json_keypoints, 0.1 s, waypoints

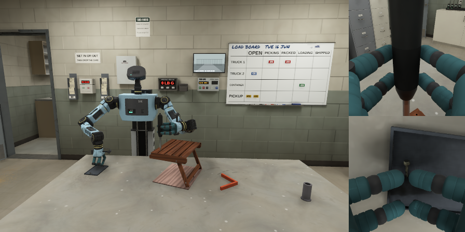R 472 -191 7, -1 0 -100, 100 0 -1, 3, tips 19 -10 109, 19 10 109, -19 10 109, -19 -10 109. L 654 273 331, 57 -82 0, -82 -57 0, 21, tips 19 19 130, 19 -19 130, -19 -19 130, -19 19 130. Base. Camera 1825 425 625, -98 -6 -18, -6 100 0
{"right": {"points": [473.5, -190.9, 127.1, 460.6, -190.8, 7.2, 484.0, -190.6, 7.0], "thumb": [18.6, -9.9, 108.8], "index": [18.6, 9.7, 108.8], "middle": [-18.6, 9.7, 108.9], "ring": [-18.6, -9.8, 108.9]}, "left": {"points": [585.1, 371.6, 331.1, 637.1, 261.5, 331.2, 671.0, 285.3, 331.3], "thumb": [18.5, 18.9, 130.1], "index": [18.6, -18.7, 129.8], "middle": [-18.6, -18.6, 129.8], "ring": [-18.6, 19.0, 129.8]}, "base": [0.0, 0.0, 0.000]}

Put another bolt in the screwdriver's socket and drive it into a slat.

{"right": {"points": [473.4, -191.4, 127.8, 460.5, -191.2, 7.9, 484.1, -191.1, 7.6], "thumb": [18.6, -10.1, 108.9], "index": [18.6, 10.1, 108.6], "middle": [-18.6, 9.8, 108.5], "ring": [-18.6, -9.9, 108.5]}, "left": {"points": [584.9, 372.0, 332.0, 643.1, 266.2, 332.1, 664.7, 281.4, 332.2], "thumb": [18.8, -2.7, 120.9], "index": [17.6, 16.3, 108.8], "middle": [-19.6, 18.1, 106.9], "ring": [-19.6, -16.0, 108.8]}, "base": [0.2, -0.6, 0.000]}
